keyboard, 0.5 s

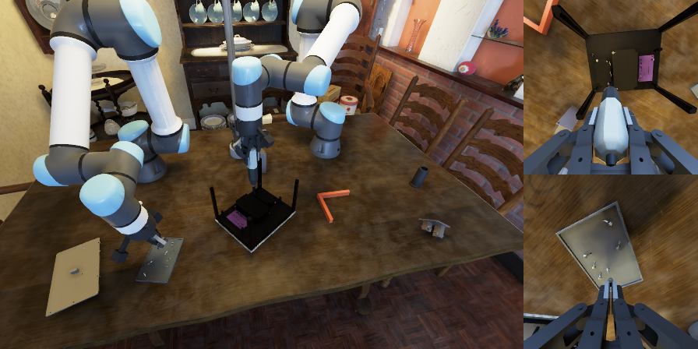R -311 615 400, 6 97 22, -88 -5 47, 2. L -34 464 625, 2 100 1, -74 2 -67, 32. Camera 1446, 0 66 76, 100 0 0

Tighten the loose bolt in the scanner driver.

R> d7 r9 w18 i10 e18 j2 x2 L> f9 x10
